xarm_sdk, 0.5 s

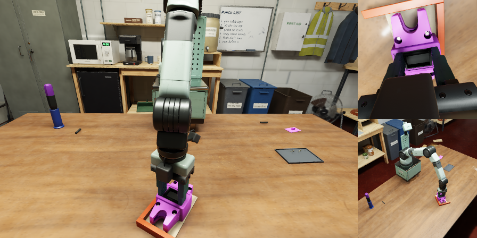R 537 -45 823, 0 0 -100, -52 -85 0, 48. Camera 877 -56 1187, -91 6 -41, 5 100 3
arm.set_servo_cartesian([537.5, -45.1, 823.0, 180.0, 0.3, -31.4])
arm.set_gripper_position(438)

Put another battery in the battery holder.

arm.set_servo_cartesian([537.9, -43.4, 854.5, 180.5, 0.4, -31.4])
arm.set_gripper_position(431)
